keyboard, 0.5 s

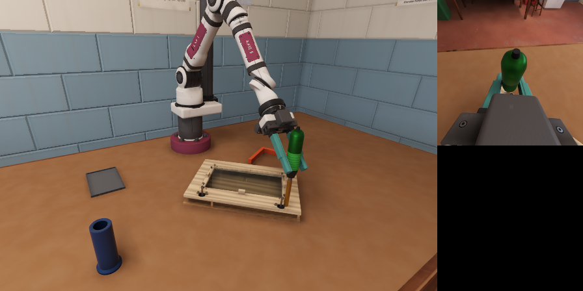R 183 271 497, 25 65 -72, -94 0 -33, 32. Camera 426, 1 40 91, 100 -2 0

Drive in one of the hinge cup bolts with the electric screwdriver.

> f2 s1 x32
